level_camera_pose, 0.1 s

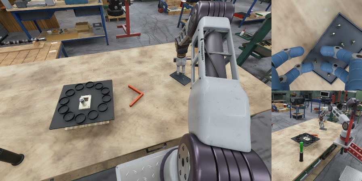R 360 590 729, 24 97 -1, -25 5 -97, 30, tips 18 -31 132, 18 15 131, -18 15 131, -18 -15 131. Base. Head -16 48. Camera 614, 0 74 67, 100 0 0
R590648432524597499475505403030t500500500i500500500m500500500r500500500 B500500500 E500500

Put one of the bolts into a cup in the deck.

R590649433524597500479505402024t500502499i500495500m500495500r500504500
